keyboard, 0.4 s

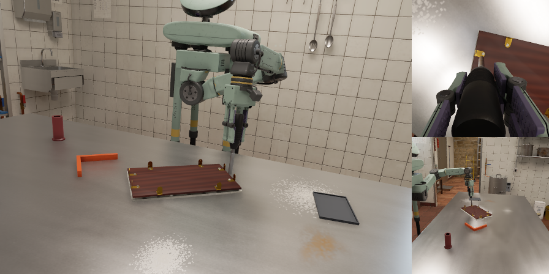R 107 250 871, -3 99 -12, -86 -8 -50, 34. Base. Camera 403, 2 29 96, 100 -8 0

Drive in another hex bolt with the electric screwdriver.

> a3 f4 s28 i10 l2 x33
